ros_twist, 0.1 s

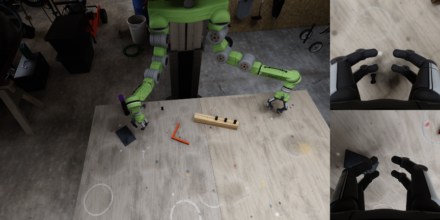R 559 -370 137, 0 -1 -100, 50 87 -1, 28, tips 18 -22 147, 18 22 147, -18 22 147, -18 -22 147. L 477 576 80, 38 -30 -87, -61 -79 1, 28, tips 18 22 131, 18 -22 131, -18 -22 131, -18 22 131. Base. Camera 1278 -159 1286, -59 -3 -81, 4 100 -7

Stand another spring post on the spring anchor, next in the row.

right_twist: {linear: {x: 0.000, y: 0.000, z: 0.000}, angular: {x: 0.00, y: 0.00, z: 0.00}}
right_gripper: {position: 0.028}
right_thumb: {thumb_x: 0.000, thumb_y: 0.000, thumb_z: 0.000}
right_index: {index_x: 0.000, index_y: 0.000, index_z: 0.000}
right_middle: {middle_x: 0.000, middle_y: 0.000, middle_z: 0.000}
right_ring: {ring_x: 0.000, ring_y: 0.000, ring_z: 0.000}
left_twist: {linear: {x: -0.074, y: 0.141, z: -0.059}, angular: {x: 0.71, y: 0.85, z: -0.03}}
left_gripper: {position: 0.028}
left_thumb: {thumb_x: 0.000, thumb_y: 0.000, thumb_z: 0.000}
left_index: {index_x: 0.000, index_y: 0.000, index_z: 0.000}
left_middle: {middle_x: 0.000, middle_y: 0.000, middle_z: 0.000}
left_ring: {ring_x: 0.000, ring_y: 0.000, ring_z: 0.000}
cmd_vel: {linear: {x: 0.000, y: 0.000}, angular: {z: 0.00}}
